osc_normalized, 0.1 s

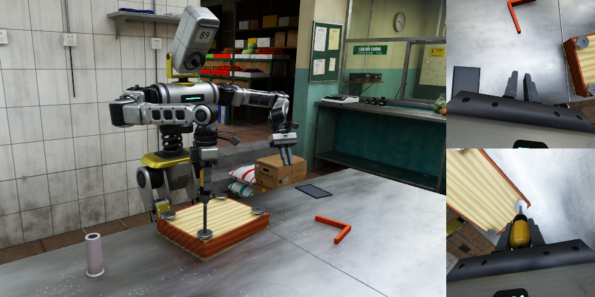R 558 -266 228, 0 0 -100, 91 -42 0, 31. L 437 247 176, 47 -17 -87, -34 -94 0, 14. Base. Camera 1338 -854 587, -74 62 -25, 64 77 2

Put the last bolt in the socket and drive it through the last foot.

[0.000, 0.000, 0.000, 0.000, 0.000, 0.000, 1.00, 0.000, 0.000, 0.000, 0.000, 0.000, 0.000, 0.75, 0.000, 0.000, 0.000]
